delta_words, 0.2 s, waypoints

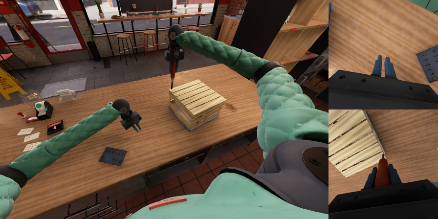R 60 390 736, -1 100 0, -96 -1 -28, 31. L -166 638 430, 28 96 -2, -78 22 -59, 9. Base. Head -21 46. Camera 1522, 0 73 69, 100 0 0

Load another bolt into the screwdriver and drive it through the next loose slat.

R left 3 down 2 away 5 ccw 1 close 10 L left 35 down 20 near 38 tipaway 3 cw 11 tipleft 5 open 1 B500500500
